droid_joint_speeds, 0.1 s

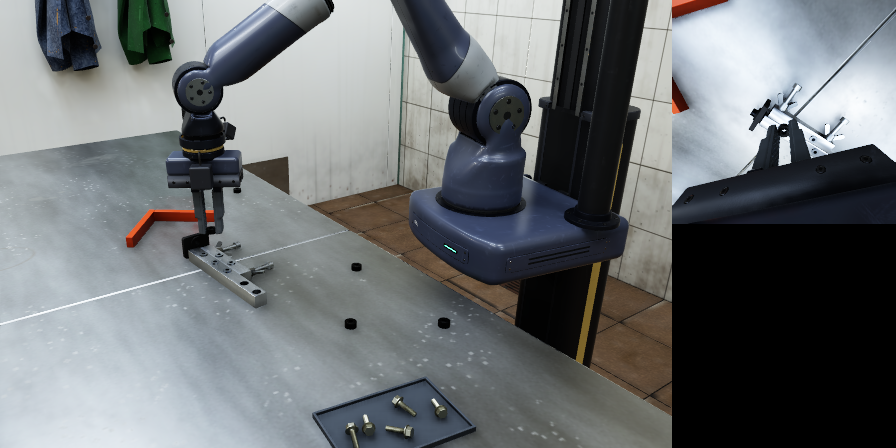R joints 5 45 80 0 56 -74, 552 -47 825, -1 0 -100, -93 36 1, 15. Torso joints 430. Base. Camera 715 884 1218, -35 -85 -39, -92 38 0

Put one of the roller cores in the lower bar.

[-0.04, 0.15, -0.13, 0.00, -0.02, 0.04, 1.00, 0.000, 0.000, 0.000, 0.00]
